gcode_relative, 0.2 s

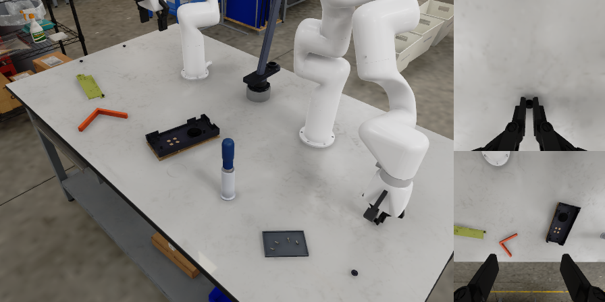R 346 -183 361, 0 0 -100, 0 100 0, 89. L 266 664 29, 0 0 -100, 0 -100 0, 11. Camera 1011 800 818, -54 -52 -66, -70 72 0

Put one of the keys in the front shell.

T2 G91 G1 X0.1 Y0.0 Z0.0 A0.0 B0.0 C0.0 S6.0
